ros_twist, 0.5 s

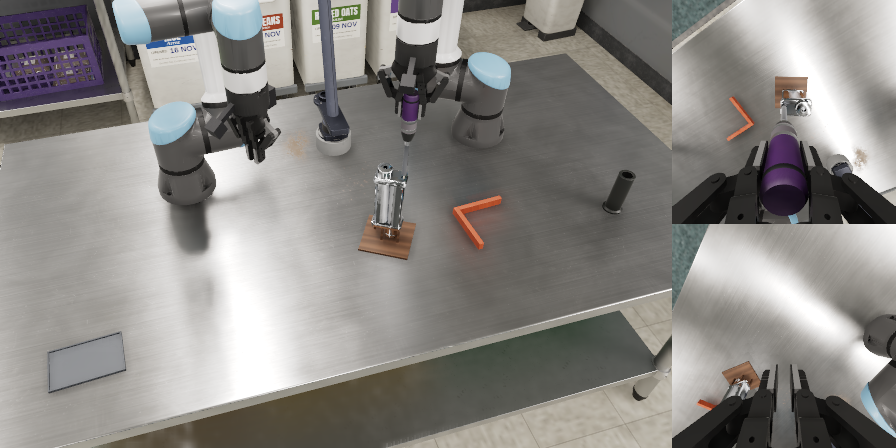R 390 -262 341, -1 0 -100, -82 -57 1, 12. L 398 49 387, 0 0 -100, -50 -87 -1, 32. Camera 1279 -348 1043, -67 19 -72, 27 96 -1

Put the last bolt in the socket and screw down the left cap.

right_twist: {linear: {x: 0.000, y: 0.000, z: 0.000}, angular: {x: 0.00, y: 0.00, z: 0.00}}
right_gripper: {position: 0.012}
left_twist: {linear: {x: 0.000, y: 0.000, z: -0.016}, angular: {x: 0.00, y: 0.00, z: 0.00}}
left_gripper: {position: 0.022}
